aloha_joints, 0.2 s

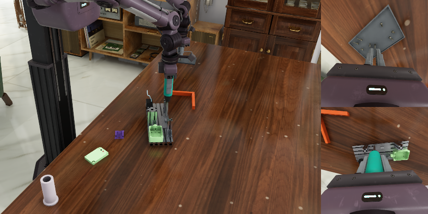R joints 102 9 -127 81 -57 17 -43, 526 -54 172, 1 -1 -100, 43 -90 1, 36. L joints 66 74 -105 68 -52 7 -36, 387 572 39, 1 0 -100, 83 -56 0, 8. Torso joints 802. Base. Camera 901 -1229 873, -27 79 -54, 93 35 4
[1.146, 1.288, -1.827, 1.182, -0.902, 0.123, -0.637, 0.07, 1.783, 0.164, -2.211, 1.405, -1.000, 0.294, -0.759, 0.33, 0.802, 0.000, 0.000, 0.000]

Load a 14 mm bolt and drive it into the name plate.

[1.147, 1.288, -1.827, 1.182, -0.904, 0.123, -0.637, 0.08, 1.775, 0.168, -2.213, 1.405, -0.991, 0.291, -0.761, 0.24, 0.802, 0.000, 0.000, 0.000]
